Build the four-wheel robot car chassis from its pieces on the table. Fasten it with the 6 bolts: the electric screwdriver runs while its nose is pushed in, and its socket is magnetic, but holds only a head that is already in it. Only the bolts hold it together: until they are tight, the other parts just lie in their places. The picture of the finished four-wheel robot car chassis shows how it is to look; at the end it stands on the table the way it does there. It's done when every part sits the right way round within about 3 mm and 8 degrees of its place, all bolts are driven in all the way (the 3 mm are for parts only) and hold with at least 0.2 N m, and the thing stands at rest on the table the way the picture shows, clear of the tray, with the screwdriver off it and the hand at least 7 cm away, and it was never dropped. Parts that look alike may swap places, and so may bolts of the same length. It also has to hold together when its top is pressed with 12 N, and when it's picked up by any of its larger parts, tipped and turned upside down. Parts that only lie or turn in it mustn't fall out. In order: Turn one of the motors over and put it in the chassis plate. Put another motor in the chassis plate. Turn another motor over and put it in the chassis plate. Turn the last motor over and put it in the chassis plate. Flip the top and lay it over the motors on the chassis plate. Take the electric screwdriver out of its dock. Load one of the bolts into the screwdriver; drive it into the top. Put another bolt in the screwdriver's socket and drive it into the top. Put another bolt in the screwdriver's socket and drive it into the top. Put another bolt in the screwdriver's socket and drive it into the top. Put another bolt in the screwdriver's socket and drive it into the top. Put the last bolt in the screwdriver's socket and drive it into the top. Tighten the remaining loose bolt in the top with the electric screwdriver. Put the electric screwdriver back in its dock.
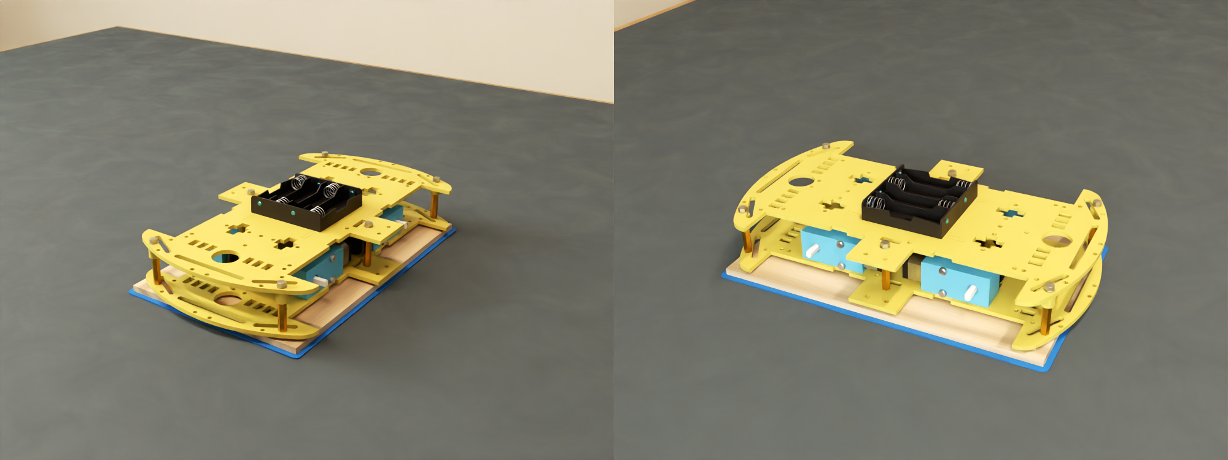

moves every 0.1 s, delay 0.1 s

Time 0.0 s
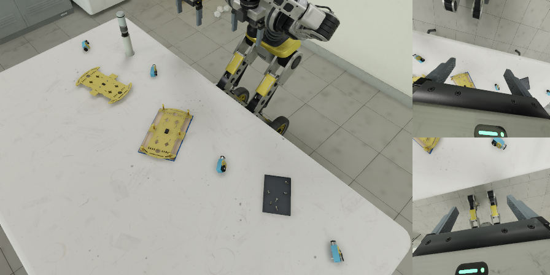C554 R482696542500600500434500575110e462674603 L535690501500600500567500426110e598668486

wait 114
R500498500 L500498500
R500493500e500493500 L500493500e500493500
R500485500e500485500 L500485500e500484500
R500478500e499477500 L500478500e500477500
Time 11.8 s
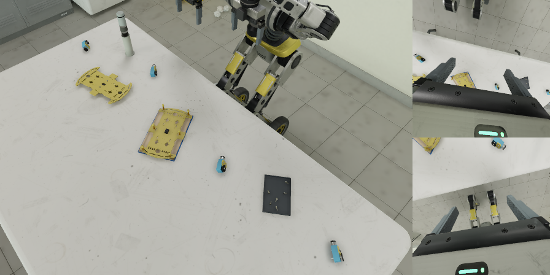C554 R482694542500600500434500575110e462673603 L535687501500600500567500426110e597667486

R500474500e499473500 L500474500e500473499
R500470500e499469500 L500470500e500469499
R500469500e498467500 L500469500e500467498
R500469500e496467499 L500469500e501466496
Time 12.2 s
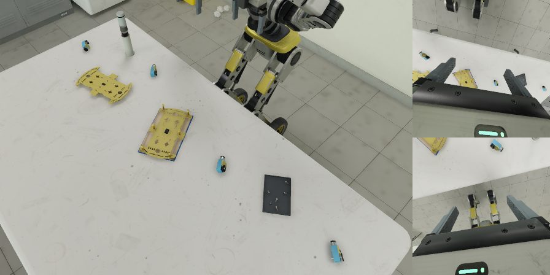C554 R482680542500600500434500575110e463658603 L535674501499600500567500426110e597653487

R500472500e495469499 L500472500e501468495
R501477500e493474499 L500477500e501472493
R500484499e492480499 L500484500e501478492
R500492499e492488499 L500492500e502486492
